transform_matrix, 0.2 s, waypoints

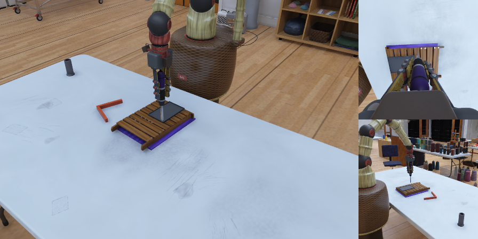R 598 187 201, 3 1 -100, 100 -7 3, 29. Base. Camera 1415 891 828, -65 -49 -58, -60 80 0
matrix: 0.071 0.997 0.030 0.598 0.997 -0.071 0.013 0.187 0.015 0.029 -0.999 0.201; gripper: 0.029
base: 0.000 0.000 0.000

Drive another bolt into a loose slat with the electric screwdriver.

matrix: 0.071 0.997 0.024 0.580 0.997 -0.071 0.018 0.208 0.020 0.023 -1.000 0.198; gripper: 0.000
